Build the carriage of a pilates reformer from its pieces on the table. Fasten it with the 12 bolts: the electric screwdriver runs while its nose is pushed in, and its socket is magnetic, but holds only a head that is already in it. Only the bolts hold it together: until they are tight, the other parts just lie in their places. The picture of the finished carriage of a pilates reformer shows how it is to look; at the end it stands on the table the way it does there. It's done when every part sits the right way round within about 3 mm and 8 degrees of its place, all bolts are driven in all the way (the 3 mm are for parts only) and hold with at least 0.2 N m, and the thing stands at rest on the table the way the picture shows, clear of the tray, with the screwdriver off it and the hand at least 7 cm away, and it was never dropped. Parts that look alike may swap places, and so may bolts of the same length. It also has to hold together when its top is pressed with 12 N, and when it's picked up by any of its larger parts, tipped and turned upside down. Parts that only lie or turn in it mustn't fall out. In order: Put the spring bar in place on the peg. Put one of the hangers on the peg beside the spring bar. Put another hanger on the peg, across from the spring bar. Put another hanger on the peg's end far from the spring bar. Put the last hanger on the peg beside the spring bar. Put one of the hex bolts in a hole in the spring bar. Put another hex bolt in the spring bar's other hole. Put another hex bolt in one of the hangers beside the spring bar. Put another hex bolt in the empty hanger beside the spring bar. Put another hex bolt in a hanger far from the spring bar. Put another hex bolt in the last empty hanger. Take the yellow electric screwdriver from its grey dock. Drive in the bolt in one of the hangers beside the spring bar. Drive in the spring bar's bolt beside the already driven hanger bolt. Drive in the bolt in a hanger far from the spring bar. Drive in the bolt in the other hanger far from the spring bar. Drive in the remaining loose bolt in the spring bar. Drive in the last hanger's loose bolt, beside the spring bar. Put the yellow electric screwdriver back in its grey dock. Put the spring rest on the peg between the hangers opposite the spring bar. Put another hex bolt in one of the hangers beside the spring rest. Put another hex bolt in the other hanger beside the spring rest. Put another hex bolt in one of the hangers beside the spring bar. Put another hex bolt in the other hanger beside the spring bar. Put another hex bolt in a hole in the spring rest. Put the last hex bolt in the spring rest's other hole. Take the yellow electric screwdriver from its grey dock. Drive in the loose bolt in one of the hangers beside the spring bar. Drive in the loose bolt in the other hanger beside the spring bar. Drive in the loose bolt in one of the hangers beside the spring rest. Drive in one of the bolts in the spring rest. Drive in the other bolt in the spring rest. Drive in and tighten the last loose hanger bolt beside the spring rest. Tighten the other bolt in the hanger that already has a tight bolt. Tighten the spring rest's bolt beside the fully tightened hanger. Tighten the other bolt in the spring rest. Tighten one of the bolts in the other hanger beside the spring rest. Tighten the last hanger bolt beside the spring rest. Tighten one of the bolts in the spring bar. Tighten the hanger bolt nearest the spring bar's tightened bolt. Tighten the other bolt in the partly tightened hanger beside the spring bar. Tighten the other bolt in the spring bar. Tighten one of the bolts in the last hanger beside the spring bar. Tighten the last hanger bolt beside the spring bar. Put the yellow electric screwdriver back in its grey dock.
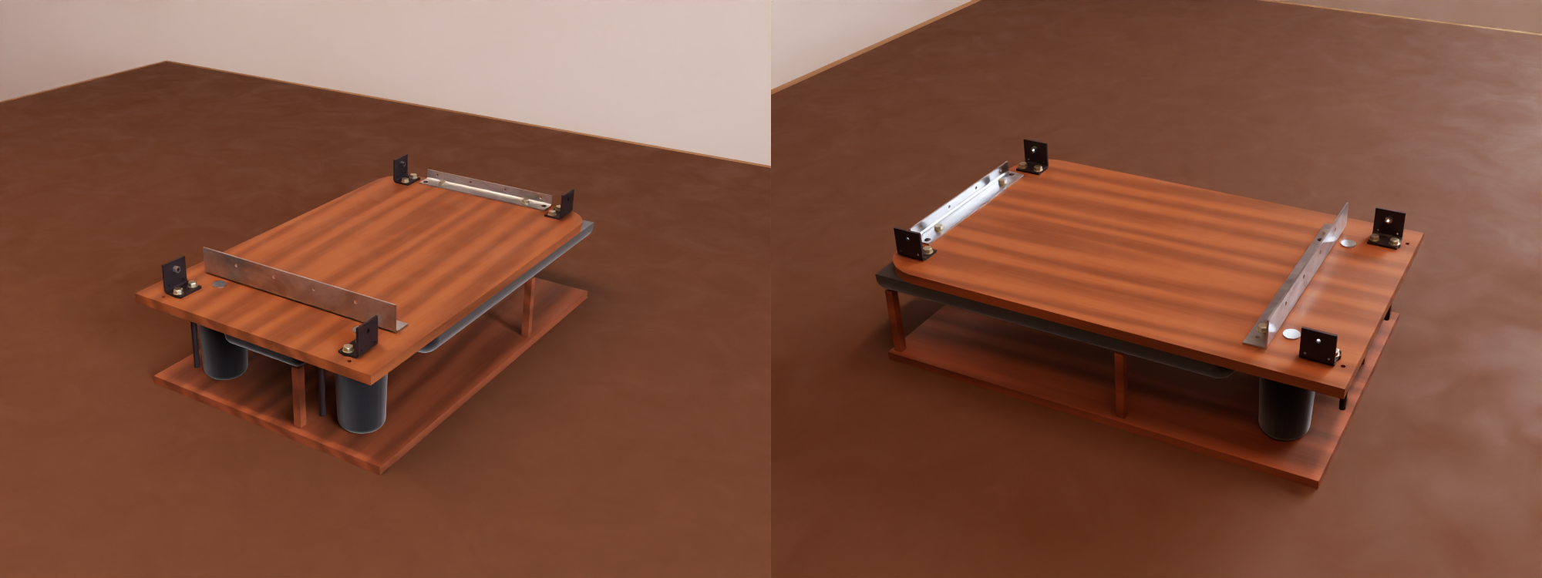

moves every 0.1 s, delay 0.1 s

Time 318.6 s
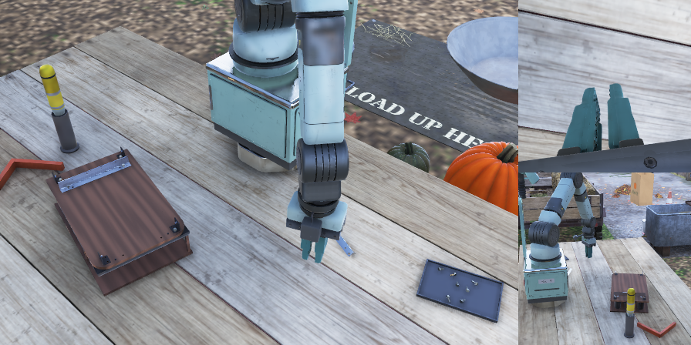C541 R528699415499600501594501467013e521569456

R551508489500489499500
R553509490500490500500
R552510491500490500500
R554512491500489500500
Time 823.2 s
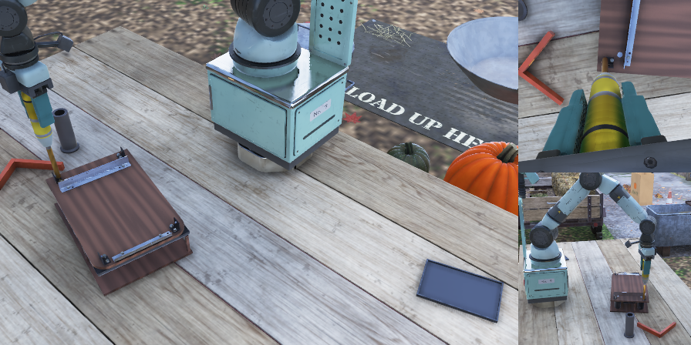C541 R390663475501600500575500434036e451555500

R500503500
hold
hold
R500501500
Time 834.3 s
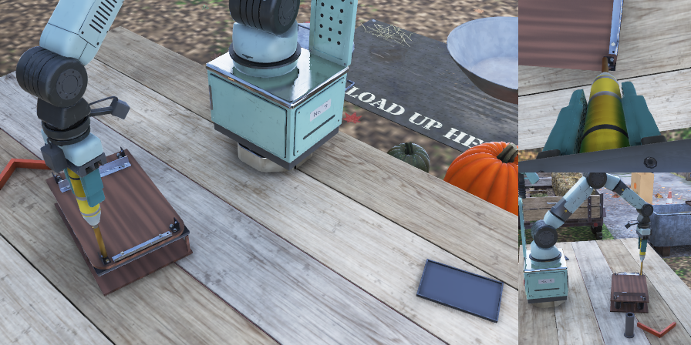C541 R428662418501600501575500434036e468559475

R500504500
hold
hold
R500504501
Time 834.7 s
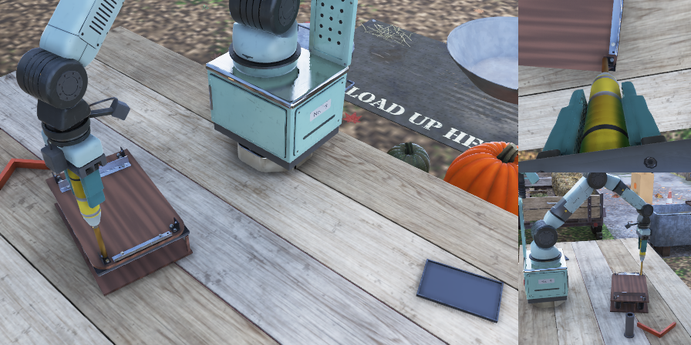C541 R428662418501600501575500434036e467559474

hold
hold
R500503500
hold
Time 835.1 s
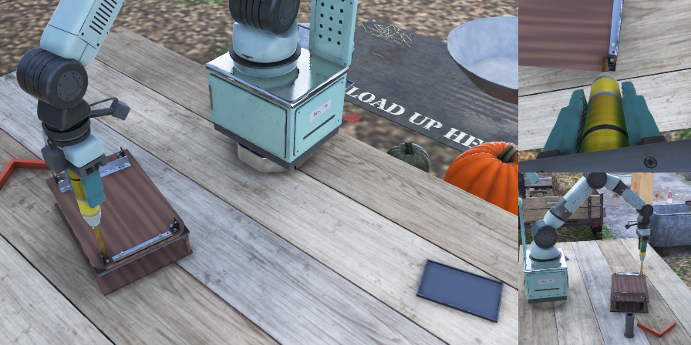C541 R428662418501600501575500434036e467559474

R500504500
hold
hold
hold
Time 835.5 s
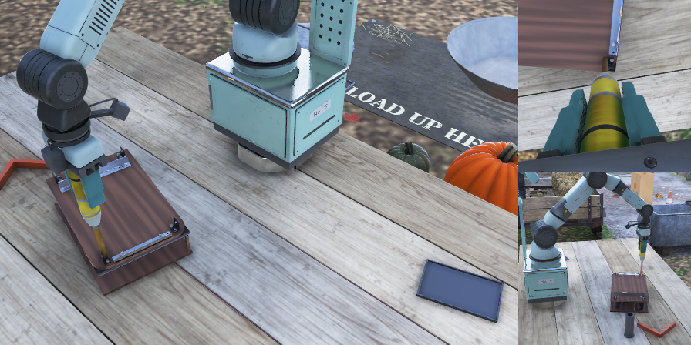C541 R428663418501600501575500434036e467559474

R500501500
R500500500
R500499500
hold
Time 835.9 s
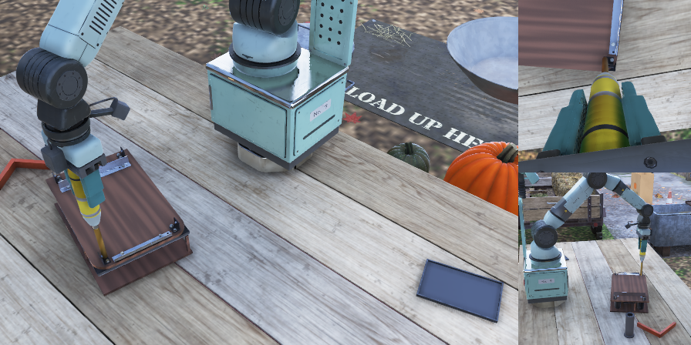C541 R428662418501600501575500434036e467559474

hold
R500500500
hold
hold
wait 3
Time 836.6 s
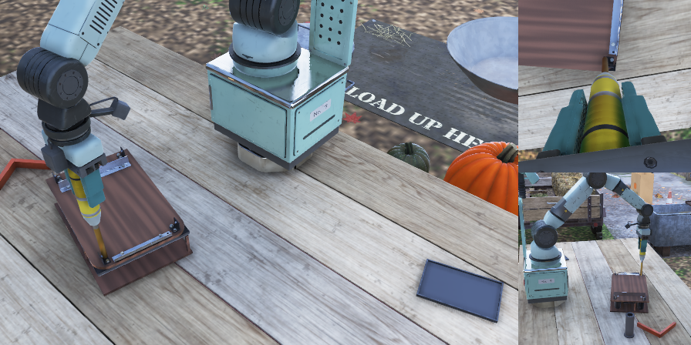C541 R428662418501600501575500434036e468559474

hold
R500499500
R500497500
R500494500
R500491500
R501490501
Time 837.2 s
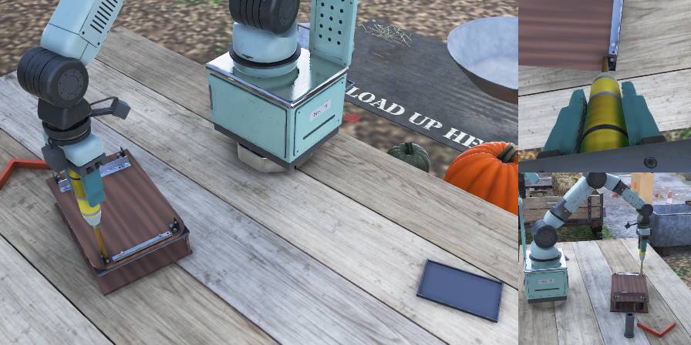C541 R428662418500600501575500434036e468559475

R504491502
R507492503
R509494504
R509498505
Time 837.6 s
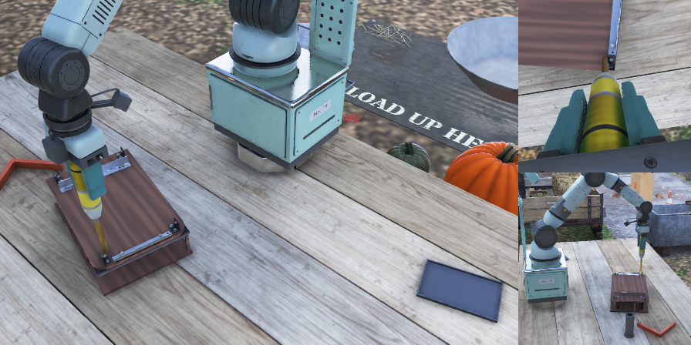C541 R429658419500600501575500434036e469557476

R509502504
R507504502
R504505501
R501504500
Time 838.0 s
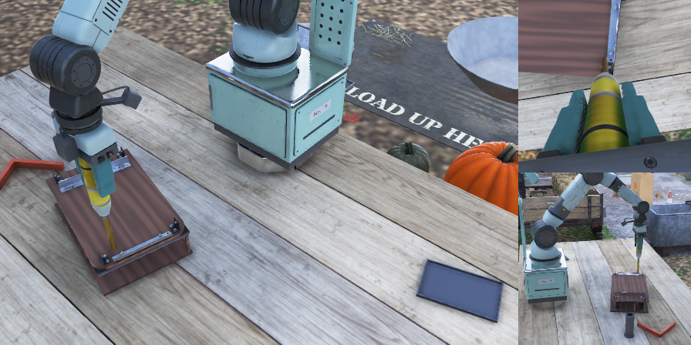C541 R433659421500600501575500434036e471555477

hold
hold
hold
hold
hold
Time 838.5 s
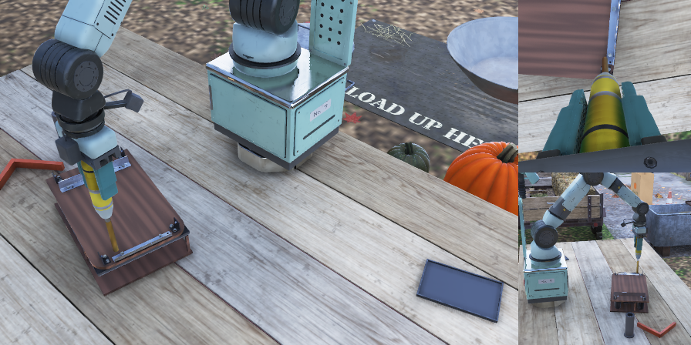C541 R433660421500600501575500434036e471555477

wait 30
R501499500
R504499499
R506500498
R507500498
R505500499
hold
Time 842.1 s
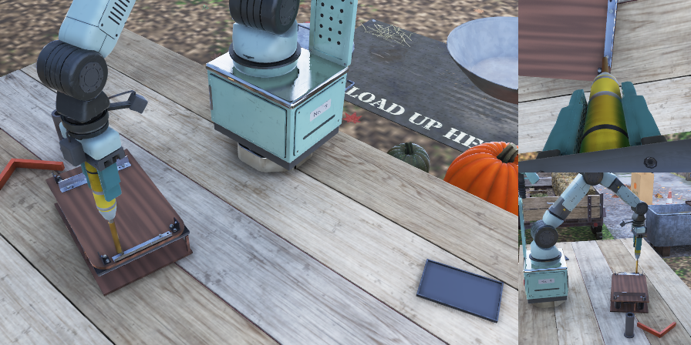C541 R435660420500600501575500434036e472555477

R501500500
hold
hold
hold
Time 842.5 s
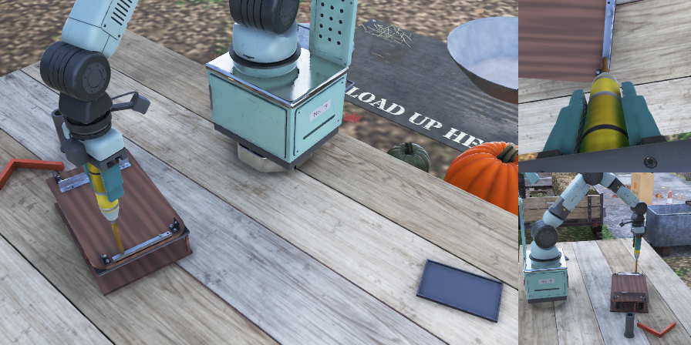C541 R436661420500600501575500434036e472555477

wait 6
R500500500
R500501500
hold
R500500500
R500502501499500500500
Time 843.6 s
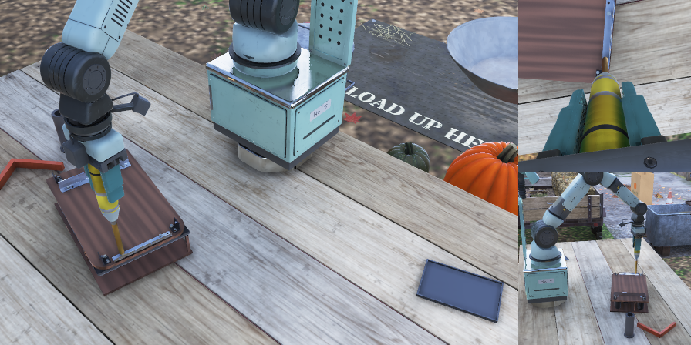C541 R436661420500600501575500434036e472555476

R500504501
R500504501
R500504500
R500504500
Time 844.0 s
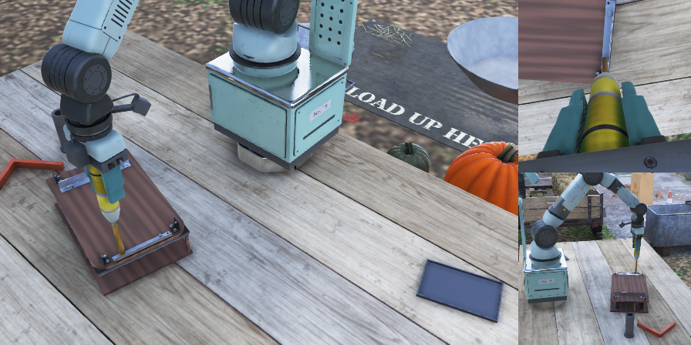C541 R436662420501600500575500434036e472555477

hold
R500504500
hold
hold
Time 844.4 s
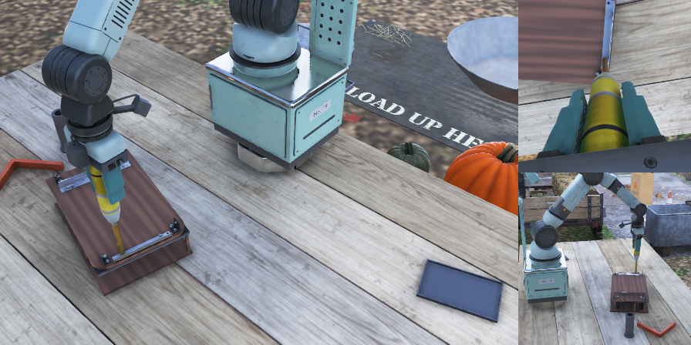C541 R436662420500600500575500434036e472555476

hold
R499503500
hold
hold
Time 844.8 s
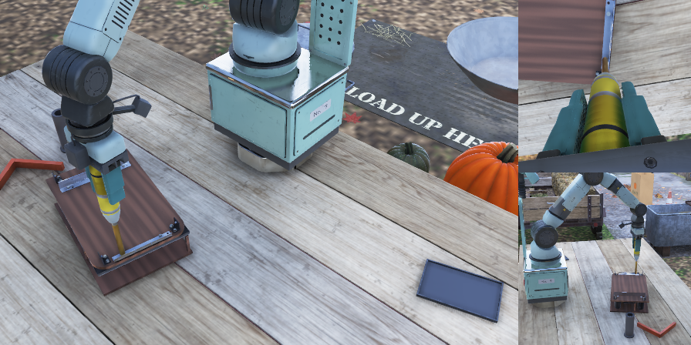C541 R436662420500600500575500434036e472555476

R500503500
hold
R500503500
hold
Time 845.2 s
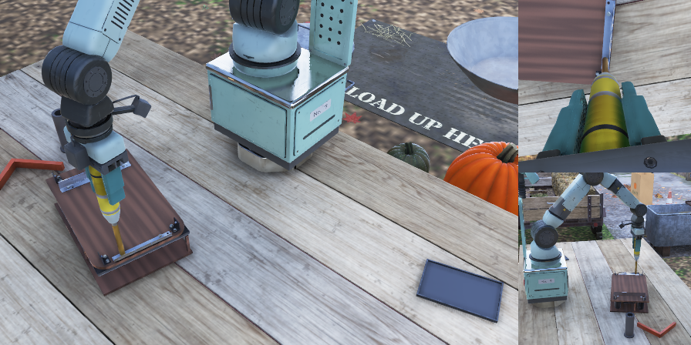C541 R436663420501600500575500434036e472556476

hold
R500501500
R500500500
R500499500
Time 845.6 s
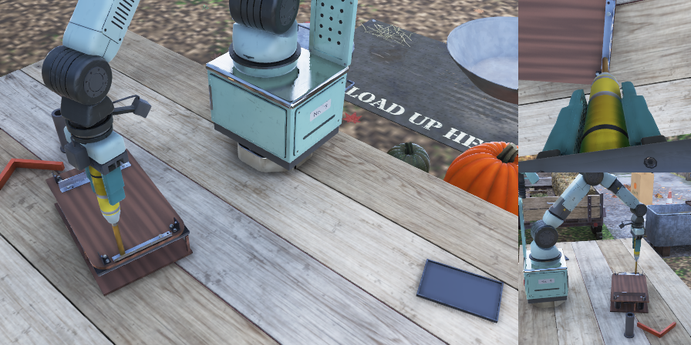C541 R436663420500600500575500434036e472556476

hold
R500500500
hold
hold
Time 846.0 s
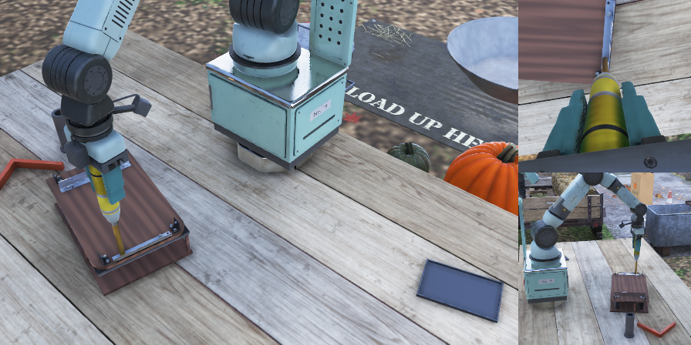C541 R436662420500600500575500434036e472555476

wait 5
R500499500
R500497500
R500495500
R500492500
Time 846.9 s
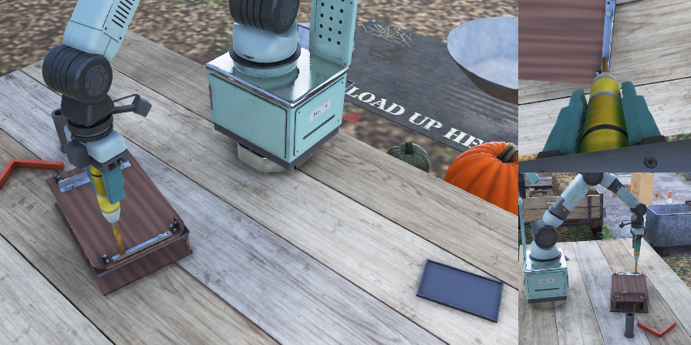C541 R436662420500600500575500434036e472555477

R501490500
R504489503
R509489507501500501500
R515492512
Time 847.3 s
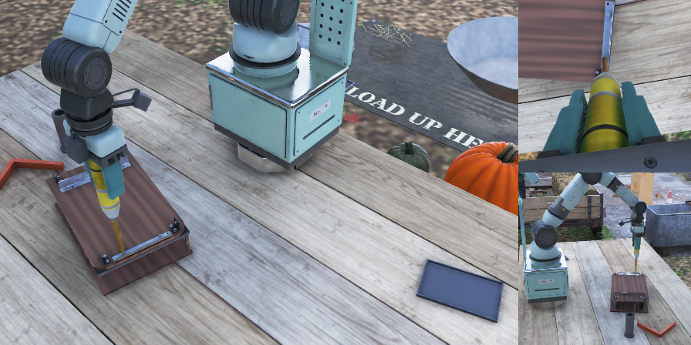C541 R437659421500600500575500434036e473554478

R520496515
R522499517
R522500517
R518503514
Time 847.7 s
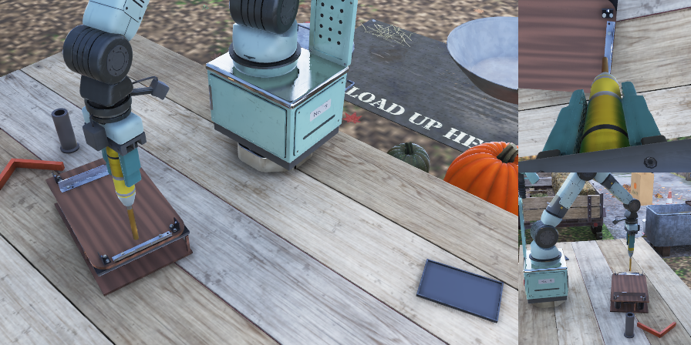C541 R444657426499600500575501433036e478549482

R514505510
R507506505
R503504502
R501502500
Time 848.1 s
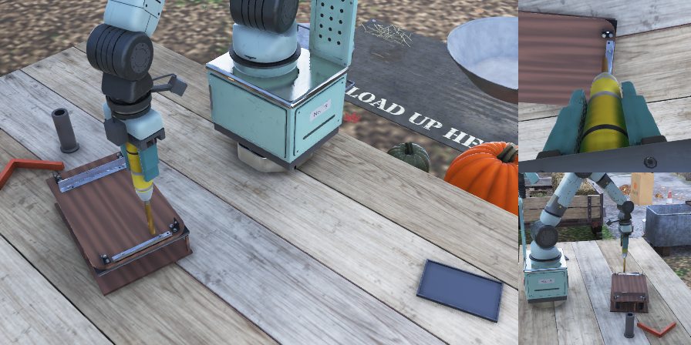C541 R450659431499600501575501434036e480547485

R500500500
hold
hold
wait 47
R503499499
